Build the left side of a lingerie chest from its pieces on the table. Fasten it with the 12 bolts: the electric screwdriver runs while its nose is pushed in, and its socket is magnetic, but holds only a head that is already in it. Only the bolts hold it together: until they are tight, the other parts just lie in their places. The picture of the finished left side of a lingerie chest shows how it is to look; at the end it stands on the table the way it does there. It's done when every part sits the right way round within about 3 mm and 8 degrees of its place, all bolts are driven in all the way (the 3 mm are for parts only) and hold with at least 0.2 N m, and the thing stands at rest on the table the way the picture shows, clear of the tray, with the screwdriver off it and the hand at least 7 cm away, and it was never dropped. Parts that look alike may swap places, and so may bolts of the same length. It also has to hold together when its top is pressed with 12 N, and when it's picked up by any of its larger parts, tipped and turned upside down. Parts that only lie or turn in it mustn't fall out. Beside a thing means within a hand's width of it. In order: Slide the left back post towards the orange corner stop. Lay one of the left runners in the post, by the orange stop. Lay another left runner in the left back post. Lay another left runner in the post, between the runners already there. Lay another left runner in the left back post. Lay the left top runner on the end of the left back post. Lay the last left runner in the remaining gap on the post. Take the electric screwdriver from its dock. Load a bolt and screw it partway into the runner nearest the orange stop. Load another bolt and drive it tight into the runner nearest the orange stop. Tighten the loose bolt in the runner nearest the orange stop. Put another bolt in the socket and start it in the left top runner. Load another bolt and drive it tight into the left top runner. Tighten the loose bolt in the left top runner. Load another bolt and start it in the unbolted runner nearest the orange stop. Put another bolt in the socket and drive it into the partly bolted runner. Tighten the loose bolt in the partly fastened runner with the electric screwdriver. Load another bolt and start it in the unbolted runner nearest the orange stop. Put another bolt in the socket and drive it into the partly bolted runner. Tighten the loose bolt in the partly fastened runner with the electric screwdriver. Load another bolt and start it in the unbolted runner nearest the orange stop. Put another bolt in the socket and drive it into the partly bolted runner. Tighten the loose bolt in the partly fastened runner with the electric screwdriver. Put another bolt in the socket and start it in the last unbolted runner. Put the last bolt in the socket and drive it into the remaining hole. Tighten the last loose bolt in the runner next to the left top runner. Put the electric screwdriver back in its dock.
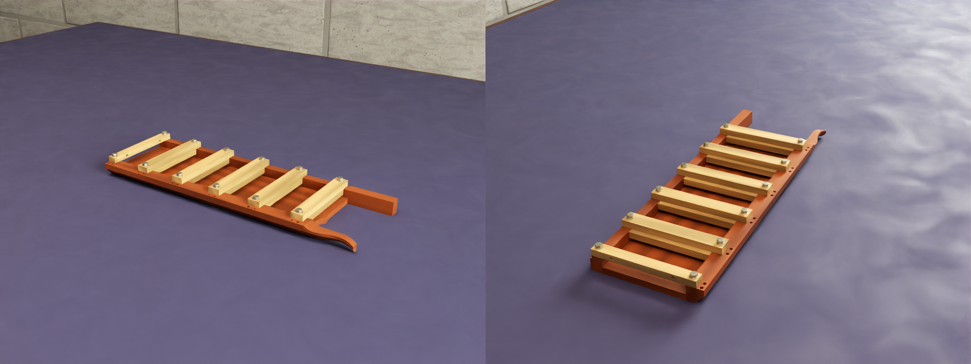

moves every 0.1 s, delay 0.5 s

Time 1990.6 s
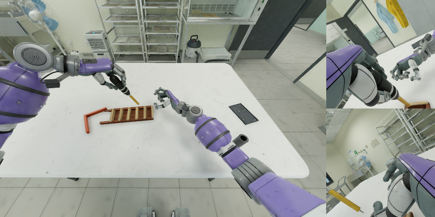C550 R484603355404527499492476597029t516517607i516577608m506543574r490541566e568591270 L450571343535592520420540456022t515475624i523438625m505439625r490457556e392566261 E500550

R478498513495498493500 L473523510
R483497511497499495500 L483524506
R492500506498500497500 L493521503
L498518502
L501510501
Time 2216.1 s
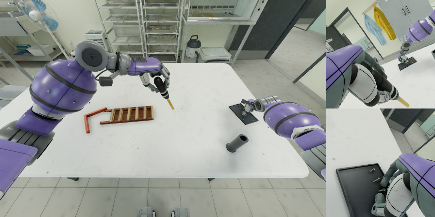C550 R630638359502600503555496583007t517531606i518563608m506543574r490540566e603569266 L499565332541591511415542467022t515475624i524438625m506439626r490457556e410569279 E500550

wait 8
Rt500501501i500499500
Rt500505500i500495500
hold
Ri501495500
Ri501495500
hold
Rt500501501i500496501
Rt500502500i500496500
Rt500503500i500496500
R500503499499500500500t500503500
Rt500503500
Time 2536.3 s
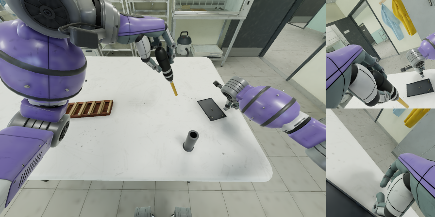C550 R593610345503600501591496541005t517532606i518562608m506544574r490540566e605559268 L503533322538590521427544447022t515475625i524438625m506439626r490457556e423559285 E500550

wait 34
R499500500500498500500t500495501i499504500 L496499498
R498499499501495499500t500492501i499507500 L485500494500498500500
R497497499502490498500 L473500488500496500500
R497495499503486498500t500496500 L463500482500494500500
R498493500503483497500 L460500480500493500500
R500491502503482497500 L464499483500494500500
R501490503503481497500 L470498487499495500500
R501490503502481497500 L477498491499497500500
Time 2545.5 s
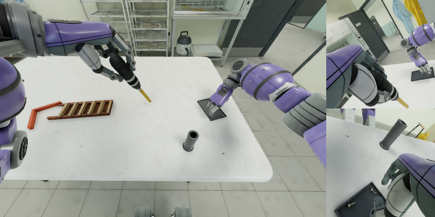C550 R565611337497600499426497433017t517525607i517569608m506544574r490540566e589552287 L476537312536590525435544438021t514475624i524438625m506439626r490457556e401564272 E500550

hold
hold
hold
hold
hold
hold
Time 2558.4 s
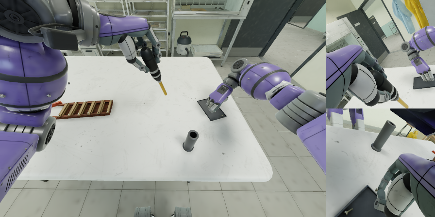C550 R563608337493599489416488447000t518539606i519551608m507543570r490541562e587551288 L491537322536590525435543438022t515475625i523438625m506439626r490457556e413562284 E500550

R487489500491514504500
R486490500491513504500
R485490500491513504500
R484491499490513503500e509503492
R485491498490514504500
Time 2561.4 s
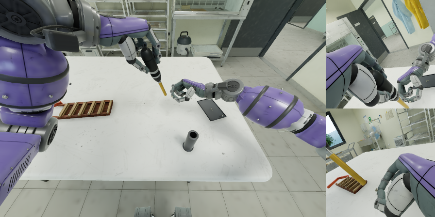C550 R509577333417549473461484591000t518539607i519551608m507543570r490541562e608553269 L494533321535590525435543437022t515475624i523438625m506439626r490457556e417559282 E500550

R500500500
hold
hold
hold
hold
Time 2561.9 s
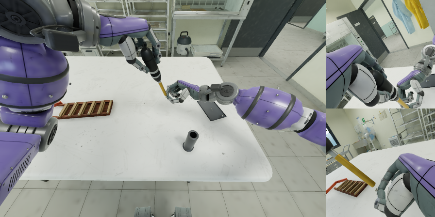C550 R505577332416548475465486592000t518539607i519551608m507543570r490541562e608551270 L494533321535590525435543437022t515475624i523438625m506439626r490457556e417559282 E500550

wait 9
R500499501498498500500
R499498502496496499500
R498497503497496499500
R499496502
R500496501
hold
hold
hold
hold
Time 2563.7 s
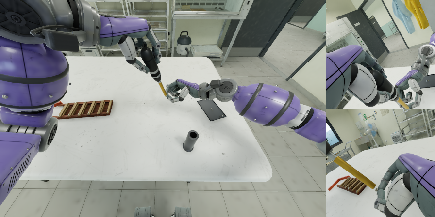C550 R504576332418548470461489591000t518539607i519551608m507543570r490541562e606551272 L494533321535590525435543437022t515475624i523438625m506439626r490457556e417559282 E500550

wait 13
R499499499
hold
R500498499
hold
R501498499
hold
R501499500
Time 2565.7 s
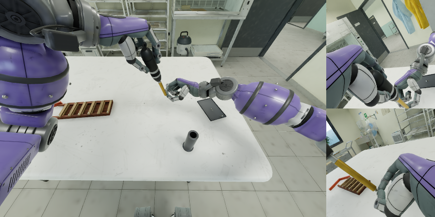C550 R504575332418548470460489591000t518539607i519551608m507543570r490541562e606551272 L494533321535590525435543437022t515475624i523438625m506439626r490457556e417559282 E500550

hold
hold
hold
hold
hold
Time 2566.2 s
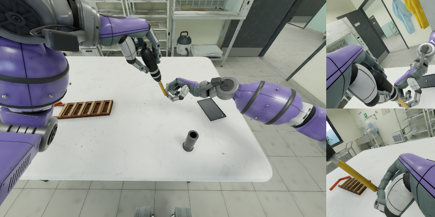C550 R504574332418548470460489591000t518539607i519551608m507543570r490541562e607550272 L494533321535590525435543437022t515475624i523438625m506439626r490457556e417559282 E500550

hold
hold
hold
hold
Lt502478494
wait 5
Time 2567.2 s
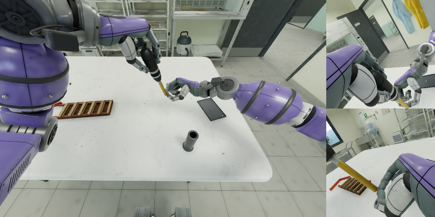C550 R504574332418548470460489591000t518539607i519551608m507543570r490541562e607550272 L494533321535590525435543437022t515475624i523438625m506439626r490457556e417559282 E500550

R500500500500499501500
R500500499499499503500
R499501499498498506500
R498501500498497510500
R497501500498497513500
R498501500497497515500
R498501499497497515500
R498502499497497514500
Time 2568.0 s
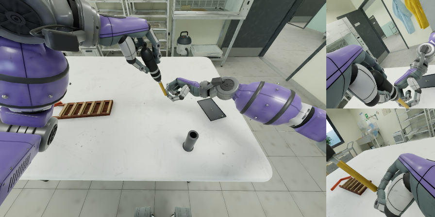C550 R505574332417546469460489591000t517539607i519551608m507543570r490541562e606553271 L494533321535590525435543437022t515475624i523438625m506439626r490457556e417559282 E500550

R499501500498498510500
R499500500499499505500e492512496
hold
hold
Lt501478494
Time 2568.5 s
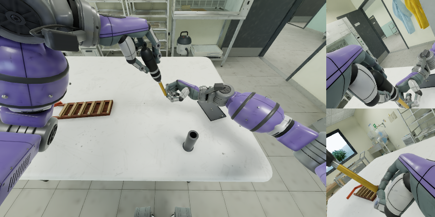C550 R503574331411526463458484589000t517538607i519551608m507543570r490541562e601565268 L494533321535590525435543437022t515475624i523438625m506439626r490457556e417559282 E500550

hold
hold
hold
hold
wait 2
Li499510496
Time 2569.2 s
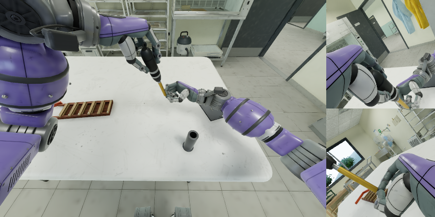C550 R503574331410517460458482589000t517538607i519551608m507543570r490541562e597570267 L494533321535590525435543437022t515475624i523438625m506439626r490457556e417559282 E500550

hold
hold
Lt502478494
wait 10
Lt503478494
hold
hold
Lt502478494
hold
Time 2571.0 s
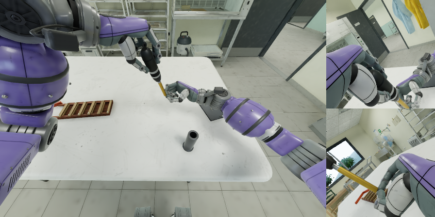C550 R503574331410517461458482589000t517538607i519551608m507543570r490541562e597570267 L494533321535590525435543437022t515475624i524438625m506439626r490457556e417559282 E500550

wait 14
Li498510497
Lt501478494
hold
hold
hold
Rt500501500i500499500
Rt500499500i500501500
hold
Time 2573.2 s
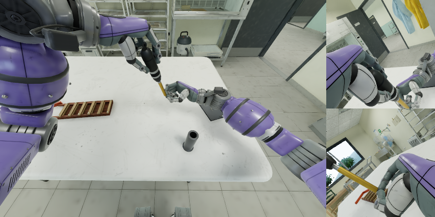C550 R503574331410517460458482589000t517538607i519551608m507543570r490541562e597570267 L494533321535590525435543437022t515475624i524438625m506439626r490457556e417559282 E500550

Rt500498500i500502500
Rt500497500i500503500
Rt500496500i499504500
Rt500493501i498510500m500500502r500500502
Rt500496500i499508500m500500503
Rt500499500i499505500r500499503
Rt500501499i500501500m499500502
Rt500495501i499505500
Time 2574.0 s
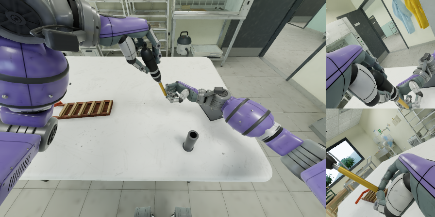C550 R503574331410517460458482589000t517535607i519554608m507543570r490541562e597570267 L494533321535590525435543437022t515475624i524438625m506439626r490457556e417559282 E500550

Rt500494501i499506500 L500499500
hold
Rt500498499
hold
hold
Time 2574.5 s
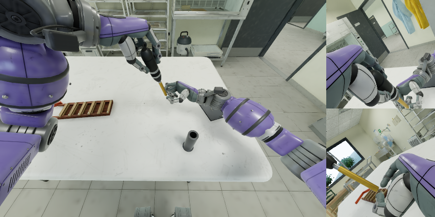C550 R503574331410517460458482589005t517532607i518562608m506543573r490540566e597570267 L494533321535590525435543437022t515475624i524438625m506439626r490457556e417559282 E500550

R501500500t499494500i499505500 L500497499
R504499502t500495501i500503500 L500495498
R507499503t499495500i499505500 L499492498
R510498504t498494500i499506500 L498489497
R509499503 L498490497
Rt500496500
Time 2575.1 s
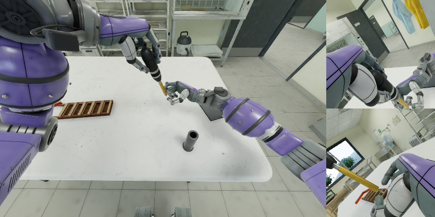C550 R503574331410517460458482589014t517527607i517568608m506543574r490540566e597570267 L494533321535590525435543437022t515475624i524438625m506439626r490457556e417559282 E500550

hold
hold
hold
hold
hold
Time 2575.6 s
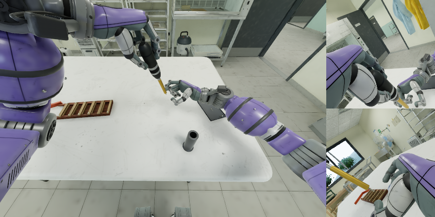C550 R506573333410517461458482589028t515517607i516577608m506543574r490540566e598569267 L493529320535590525435543437022t515475624i524438625m506439626r490457556e417556283 E500550

hold
hold
hold
hold
hold
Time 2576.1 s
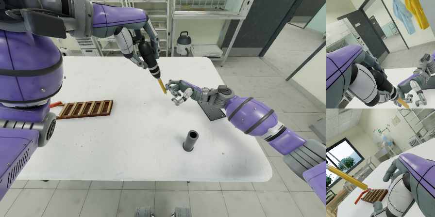C550 R506573333410517460458482589029t516517607i516577608m506543574r490540566e598569267 L493529320535590525435543437022t515475624i524438625m506439626r490457556e417556283 E500550

hold
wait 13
B500501500
B500503500
B500504500
B500505500
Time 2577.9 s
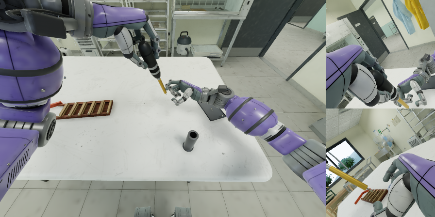C550 R506573333410517460458482589029t516517607i516577608m506543574r490540566e598569267 L493529320535590525435543437022t515475624i524438625m506439626r490457556e417556283 E500550

B500506500
B500507500
B500508500
B500509500
B500510500
B500510500
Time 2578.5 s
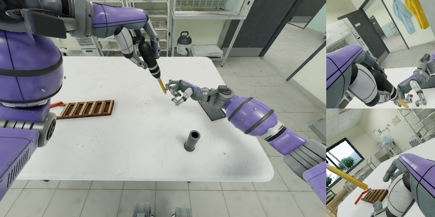C550 R506573333410517460458482589029t516517607i516577608m506543574r490540566e597569267 L493529320535590525435543437022t515475624i524438625m506439626r490457556e416556283 E500550

B500511500
B500511500
B500511500
B500511500
B500511500
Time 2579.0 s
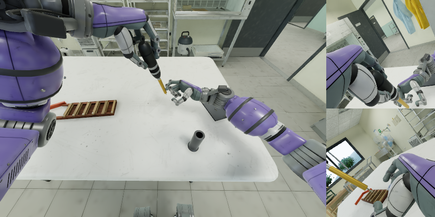C550 R503578332409517461458482589029t516517607i516577608m506543574r490540566e594574265 L490533319536590525435543438022t515475624i524438625m506439626r490457556e413560283 E500550

B500511500
B500511500
B500510500
B500509500
B500509500
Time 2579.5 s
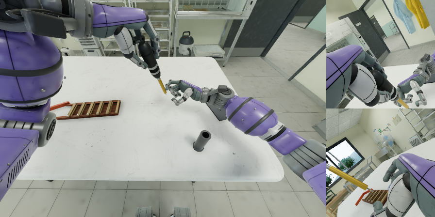C550 R505576332409517462459482589029t516517607i516577608m506543574r490540566e595572265 L491532320536590525434543438022t515475624i524438625m506439626r490457556e414559284 E500550

B500508500
B500507500
B500506500
B500505500
B500503500
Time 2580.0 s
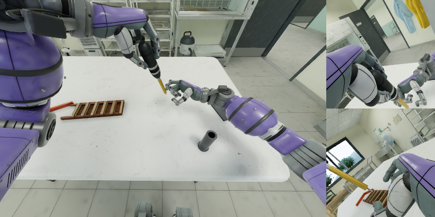C550 R504580331409517462459482590029t516517607i516577608m506543574r490540566e594576264 L491536319536590525434543438022t515475624i524438625m506439626r490457556e413563284 E500550

B500502500
hold
hold
hold
hold
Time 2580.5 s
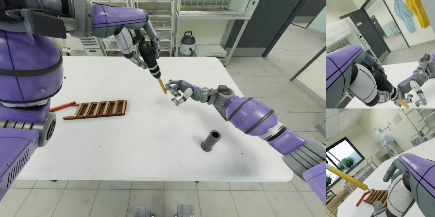C551 R504580334409517461458482589029t516517607i516577608m506543574r490540566e596576267 L491536321536590525435543438022t515475624i524438625m506439626r490457556e415563285 E500550

hold
hold
hold
hold
hold
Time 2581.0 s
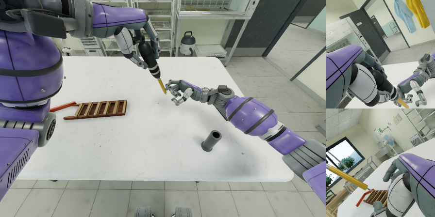C551 R505580334409517461458482589029t516517607i516577608m506543574r490540566e596576267 L491536321536590525435543438022t515475624i524438625m506439626r490457556e415563285 E500550

hold
hold
hold
hold
hold
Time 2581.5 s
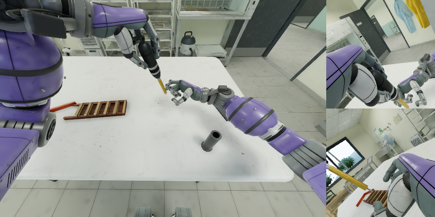C551 R505580334409517461458482589029t516517607i516577608m506543574r490540566e596576267 L491536321536590525435543438022t515475624i524438625m506439626r490457556e415563285 E500550

hold
hold
hold
hold
hold
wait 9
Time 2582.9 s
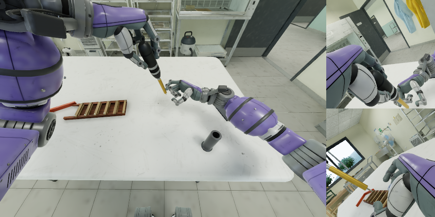C551 R505580334409517461458482589029t516517607i516577608m506543574r490540566e596576267 L491536321536590525435543438022t515475624i524438625m506439626r490457556e415563285 E500550

hold
hold
hold
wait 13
R498500501 L498500501
R491502506499500499500 L489505504
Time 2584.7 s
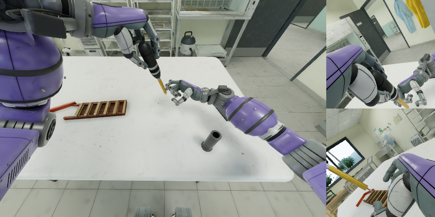C551 R505580334409517461458482589029t516517607i516577608m506543574r490540566e596576267 L491536321536590525435543438022t515475624i524438625m506439626r490457556e415563285 E500550

R481503511498501498500 L477510508500501500500
R469503517497502496500 L465513512
R461503522496502494500 L457514514500501500500
R458502524496503493500 L453514515500501500500
R458502524496504492500e474483531 L452513515500502500500
R458501524497505491500 L452514515500502500500
R459501524499505489500 L452515515500502500500
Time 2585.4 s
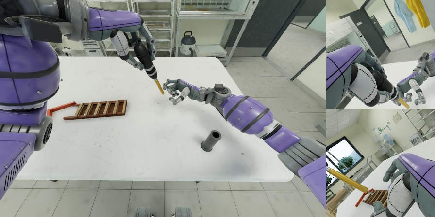C551 R501581336409518461459484590029t516516607i516577608m506543574r490540566e593576270 L487538322536590525435543438022t515475624i524438625m506439626r490457556e411565282 E500550

R458501524500506489500 L450515516500502500500e490504483
R458501524500507489500 L449513517500502500500
R460502522501507489500 L451513518500502500500
R461502519502507490500 L452514518
R466502516502506492500e467474515 L452515515500502500500
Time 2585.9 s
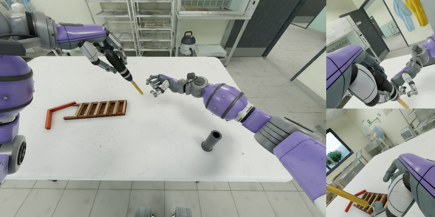C551 R478583349410527465462496593029t516516607i516577608m506543574r490540566e576568287 L462546331537590524433543440022t515475624i524438625m506439626r490457556e399570266 E500550

R472501514502505494500 L452515513
R479501512502504495500 L454516514500502501500
R484501508501503497500 L457517514500502501500
R491500504 L460520513500502501500
R497500501 L467521511500502500500
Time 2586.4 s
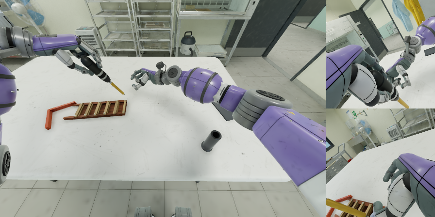C551 R459584359413542473471500596029t516516607i516577608m506543574r490540566e562558297 L439553339538590522431544442022t515475624i524438625m506439626r490457556e396570262 E500550

L476523508
L486523506500501501500
L493520504
R500500500 L498515502
L500508501
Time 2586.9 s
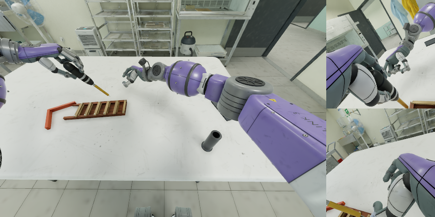C551 R449584365415548479477500597029t516516607i516577608m506543574r490540566e550551300 L413563346539590521428544446022t515475624i524438625m506439626r490457556e394564265 E500550

hold
hold
hold
hold
hold
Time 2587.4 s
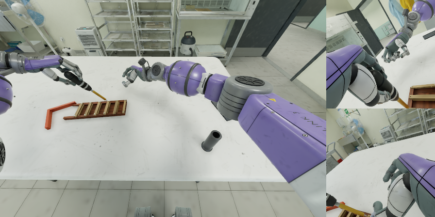C551 R449585365415549480477500597029t516516607i516577608m506543574r490540566e550551300 L408573348539590520427543447022t515475624i524438625m506439626r490457556e395565265 E500550

hold
hold
hold
hold
hold
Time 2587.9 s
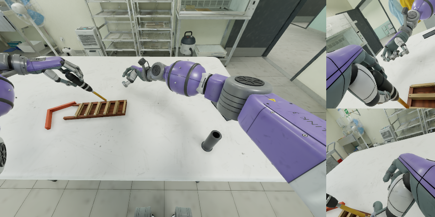C551 R449585365415549480477500597029t516516607i516577608m506543574r490540566e550551300 L408573349539590520427543447022t515475624i524438625m506439626r490457556e395565265 E500550

hold
hold
hold
hold
hold
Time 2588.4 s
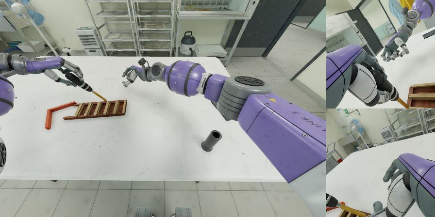C551 R449585365415548480477500597029t516516607i516577608m506543574r490540566e550551300 L408573349539590520427543447022t515475624i524438625m506439626r490457556e395565265 E500550

hold
hold
hold
hold
hold
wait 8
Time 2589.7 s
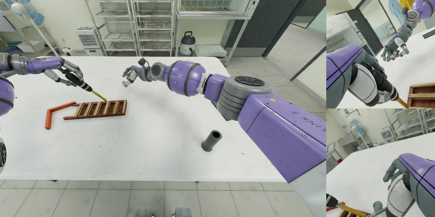C551 R449585365415548480477500597029t516516607i516577608m506543574r490540566e550551300 L408573349539590520427543447022t515475624i524438625m506439626r490457556e395565265 E500550

hold
hold
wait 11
L500500500
L500501501
hold
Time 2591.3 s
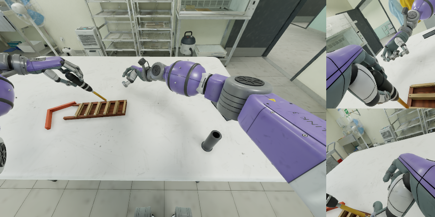C551 R449585365415548480477500597029t516516607i516577608m506543574r490540566e550551300 L408573349539590520427543447022t515475624i524438625m506439626r490457556e395565265 E500550

L500501501
L499500501
L499501501
L500502501
L500503500
hold
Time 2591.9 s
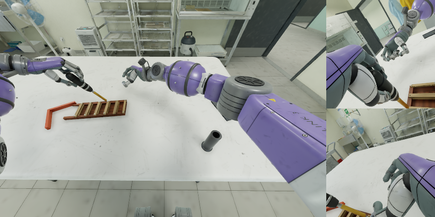C551 R449585365415549480477500597029t516516607i516577608m506543574r490540566e550551300 L408574349539590520427543447022t515475624i524438625m506439626r490457556e396565266 E500550

hold
hold
hold
hold
hold
